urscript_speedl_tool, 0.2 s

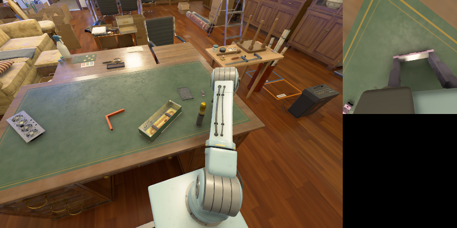R 399 737 649, 40 89 -21, -44 -1 -90, 51. Base. Camera 1519, 0 76 65, 100 0 0

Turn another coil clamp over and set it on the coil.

speedl(in_tool([0.013, 0.004, -0.005, 0.00, -1.04, -0.01]), a=5)
rq_move(108)
set_base([0.000, 0.000, 0.00])
